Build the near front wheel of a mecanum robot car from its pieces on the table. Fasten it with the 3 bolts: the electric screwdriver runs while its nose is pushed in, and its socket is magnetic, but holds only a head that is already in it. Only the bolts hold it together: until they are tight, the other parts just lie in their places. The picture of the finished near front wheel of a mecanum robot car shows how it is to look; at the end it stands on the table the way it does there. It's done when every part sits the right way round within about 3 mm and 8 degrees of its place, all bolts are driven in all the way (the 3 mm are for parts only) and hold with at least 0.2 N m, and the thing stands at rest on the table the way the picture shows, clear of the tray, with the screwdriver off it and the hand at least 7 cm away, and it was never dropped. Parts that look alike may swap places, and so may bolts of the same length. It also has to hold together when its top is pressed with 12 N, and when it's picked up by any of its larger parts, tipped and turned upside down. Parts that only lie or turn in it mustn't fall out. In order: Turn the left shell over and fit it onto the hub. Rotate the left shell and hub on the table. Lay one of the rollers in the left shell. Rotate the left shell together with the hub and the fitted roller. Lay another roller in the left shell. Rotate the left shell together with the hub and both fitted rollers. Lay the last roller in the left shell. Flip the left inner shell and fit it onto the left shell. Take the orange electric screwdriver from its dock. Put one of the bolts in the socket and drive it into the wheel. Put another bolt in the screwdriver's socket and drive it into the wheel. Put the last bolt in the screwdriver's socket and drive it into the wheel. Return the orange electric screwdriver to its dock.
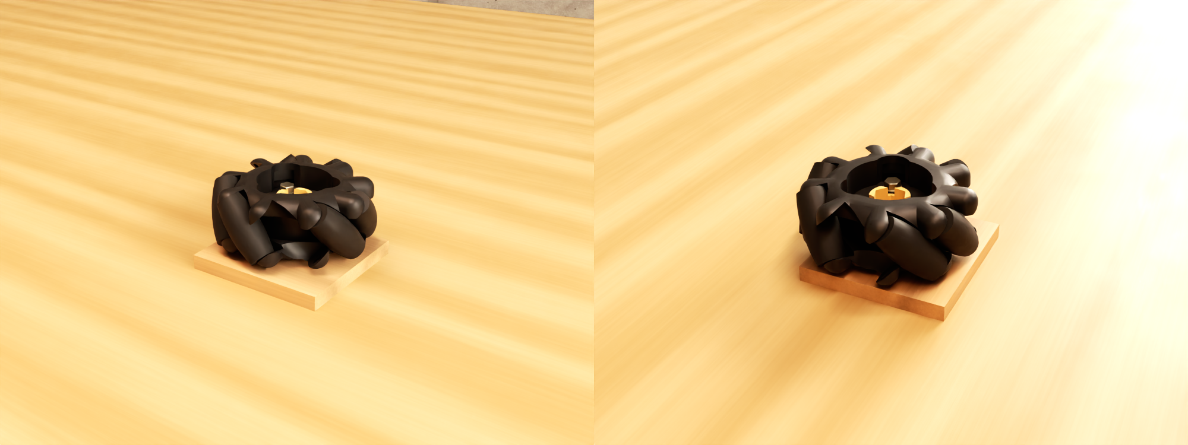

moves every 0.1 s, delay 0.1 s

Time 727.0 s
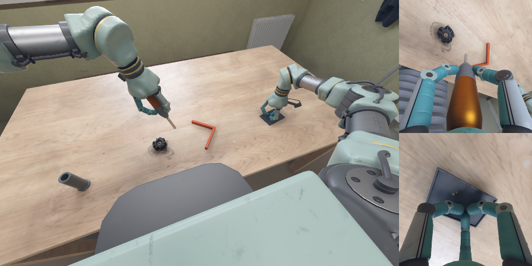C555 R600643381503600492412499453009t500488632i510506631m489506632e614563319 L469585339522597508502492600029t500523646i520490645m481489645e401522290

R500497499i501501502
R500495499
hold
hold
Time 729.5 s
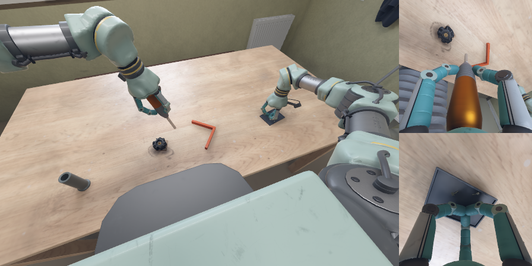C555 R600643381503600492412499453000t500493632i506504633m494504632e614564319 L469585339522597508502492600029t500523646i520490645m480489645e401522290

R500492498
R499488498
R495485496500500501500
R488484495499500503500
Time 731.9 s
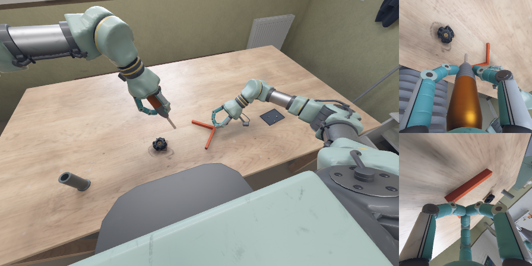C555 R519631356430566472439425475000t500493632i506504633m494504632e607580319 L469585339522597508502492600029t500523646i520490645m480489645e401522290

R446495482494503516500
R446495481494503516500
R448495482495502515500
R450496483495502514500
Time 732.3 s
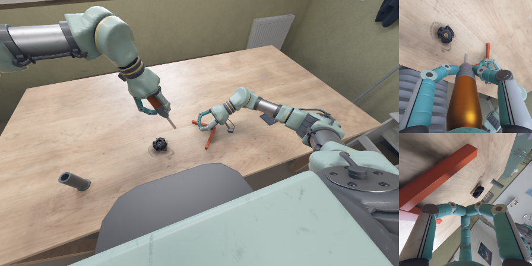C555 R501630350419550470453413483000t500493632i506504633m494504632e600589319 L469585339522597508502492600029t500523646i520490645m480489645e401522290

R454495484497502511500
R458495485497501508500
R464495487499501505500
R469495488
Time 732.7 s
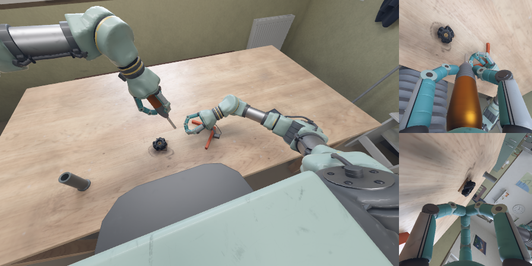C555 R486628345413538469464408487000t500493632i506504633m494504632e592597318 L469585339522597508502492600029t500523646i520490645m480489645e401522290

R476496490
R483496493
R490497496
R495498497
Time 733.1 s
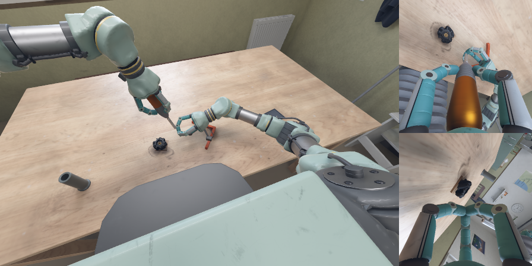C555 R479628343412537469465407488000t500493632i506504633m494504632e588600319 L469585339522597508502492600029t500523646i520490645m480489645e402522290

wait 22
Li474521480
hold
hold
hold
hold
Lt501475487
Lt501475487
Lt501475487
Lt501475487
Lt501475487m524517483
Lt501475487
Lt501475487
Lt501475487
Lt501475487
Lt501475487
Lt501475487
Lt501475487
Lt501475487
Lt501475487
Lt501475487
Lt501475487
Lt501475487
Lt501475487
Lt501475487
Lt501475487
Lt501475487
Lt501475487
Lt501475487
Lt501475487
Lt501475487
Lt501475487
Lt501475487
Lt501475487
Lt501475487
Lt501475487
Lt501475487
Lt501475487
Lt501475487
Lt501475487
Lt501475487
Lt501475487
R499496499t500503497i494497495m505497496 Lt501475487
R499491499t500496499i502501498m498501499 Lt501475487
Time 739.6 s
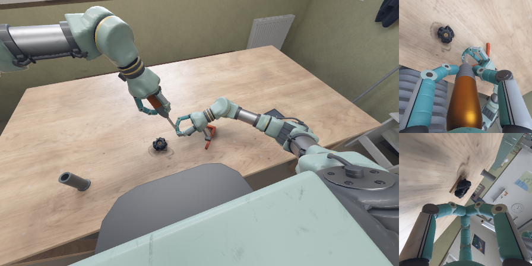C555 R478627342412537470465407488000t500493632i506504633m494504632e587600319 L469585339522597508502492600029t500523646i520490645m480489645e402522290

R503485500500500499500t500489501i509505499m491505500 Lt501475487
R509479502501500498500t500487502i511506500m489506501 Lt501475487
R521478506502499494500t500491501 Lt501475487
R536481511504498490500m495503501 Lt501475487
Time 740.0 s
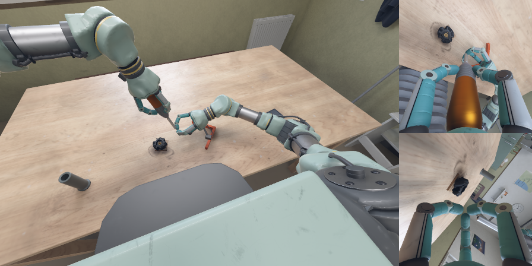C555 R479624343412538470465407487013t500484633i512507632m488507631e588598320 L469585339522597508502492600029t500523646i520490645m480489645e402522290

R549486515505498487500t500499499 Lt501475487
R559491517506498484500 Lt501475487
R563494519506498483500 Lt501475487i473520480
R565495520507497482500 Lt501475487
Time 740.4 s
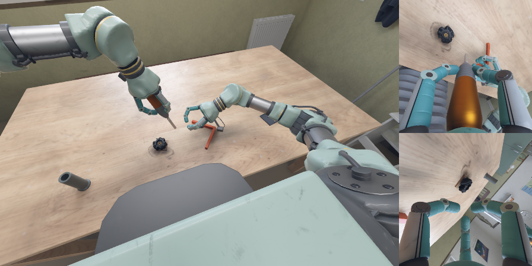C555 R493620347419550470453413482024t500480632i517510632m483510633e597587322 L469585339522597508502492600029t500523646i520490645m480489645e402522290

R565496521507497482500 Lt501475487
R565497521507497481500 Lt501475487
R565498521506497481500 Lt501475487
R565500520506497481500 Lt501475487
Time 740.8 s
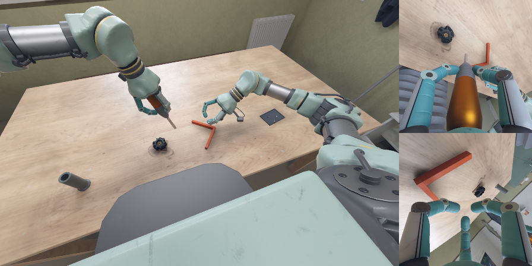C555 R515619355432568473437426474024t500480632i517510633m483510633e606575322 L469585339522597508502492600029t500523646i520489645m480489645e401522290

R565501520506497482500 Lt501475487
R564502520507497482500 Lt501475487
R564503520507497482500 Lt501475487
R564505519507497481500 Lt501475487
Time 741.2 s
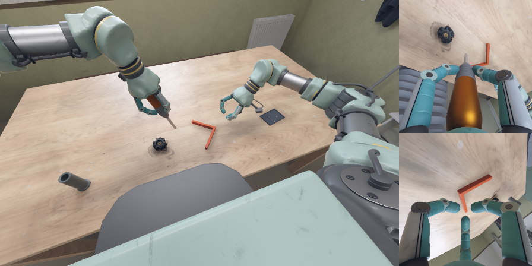C555 R537620362448582476425443467024t500480632i517510633m483510633e612566321 L469585339522597508502492600029t500523646i520489645m480489645e401522290

R565506519506497481500 Lt501475487
R565507519506497481500 Lt501475487
R565508520506497481500 Lt501475487
R564510520506497481500 Lt501475487
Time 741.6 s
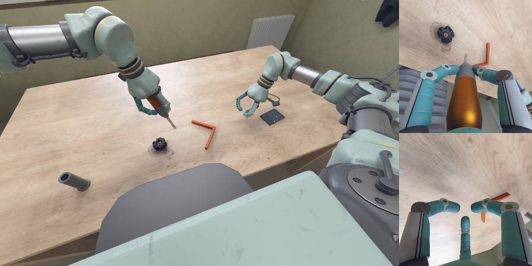C555 R559623370467593481416462461024t500480632i517510633m483510633e615561320 L469585339522597508502492600029t500523646i520489645m480489645e401522290

R564511519506497481500 Lt501475487
R564512519506497481500 Lt501475487
R558513517506497483500 Lt501475487
R550516515505497485500 Lt501475487
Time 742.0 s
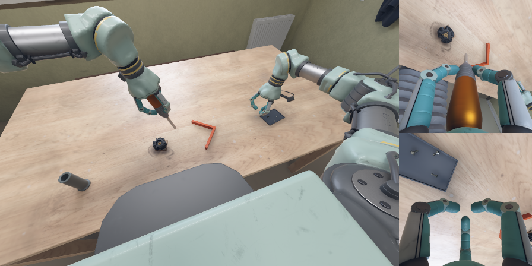C555 R582627377488598487412483456024t500480632i517510633m483510633e615558319 L469585339522597508502492600029t500523646i520489645m480489645e401522290

R535516510504498489500 Lt501475487
R521514505 Lt501475487
R509510501 Lt501475487
Lt501475487
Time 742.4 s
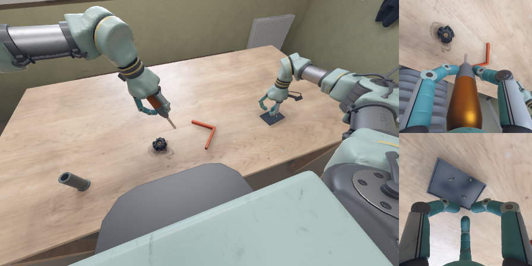C555 R596633382502600491412497453024t500480632i517510633m483510633e615559320 L469585339522597508502492600029t500523646i520489645m480489645e401522290

Lt501475487
Lt501475487
Lt501475487m524517484
Lt501475487
Lt501475487
Lt501475487
Lt501475487
Lt501475487i474521480
Lt501475487
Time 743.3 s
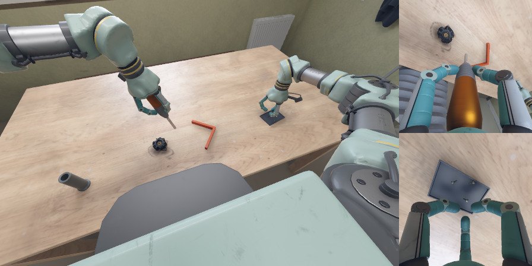C555 R597635382503600492412498453024t500480632i517510633m483510633e614560320 L469585339522597508502492600029t500523646i520490645m480489645e401522290

Lt501475487i474521479
Lt501475487
Lt501475487
Lt501475487
Lt501475487
Lt501475487
Lt501475487
Lt501475487
Lt501475487
Lt501475487
Lt501475487
Lt501475487
Lt501475487
Lt501475487
Lt501475487
Lt501475487
Lt501475487
Lt501475487
Lt501475487
Lt501475487
Lt501475487
Lt501475487
Lt501475487
Lt501475487
Lt501475487
Lt501475487
Lt501475487
Lt501475487
Lt501475487
Lt501475487
Lt501475487
Lt501475487
Lt501475487
Lt501475487
Lt501475487
Lt501475487
Lt501475487
Lt501475487m523516484
Lt501475487
Lt501475487
Lt501475487
Lt501475487
Rt500503500i498499500m502499500 Lt501475487
R501500499502501500500t500505500i496498500m504498500 Lt501475487
R502502498503502501500t500505500i496498500m504498500 Lt501475487
R503504497505503502500t500504500i496498500m504498500 Lt501475487
R503504497505503502500t500500499i498499499m502499499 Lt501475487i474522479
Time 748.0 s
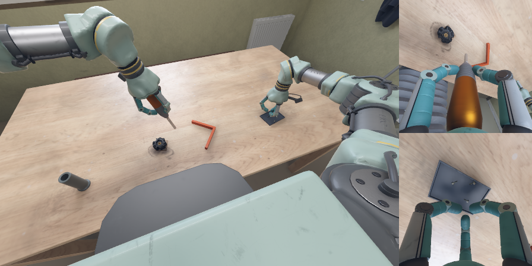C555 R597636382502600494411499454016t500485632i514508633m486508633e615560319 L469585339522597508502492600029t500523646i520490645m480489645e401522290

R503504497506503502500t500505497i492495495m508495495 Lt501475487
R503505497506503502500t500510493i486492489m514492489 Lt501475487
R503505498506503503500t500512492i484491487m516491487 Lt501475487
R503505498505503503500t500509495i489494492m511494492 Lt501475487
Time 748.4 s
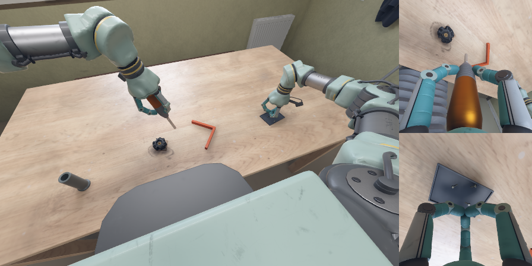C555 R598638381499600500410499457000t500491628i506503628m494503628e618561316 L469585339522597508502492600029t500523646i520490645m480489645e401522290

R503504497505503503500t500496505i505503505m495503505 Lt501475487
R503504497505503502500 Lt501475487
R502505497505503502500 Lt501475487
R501505498t500498501 Lt501475487
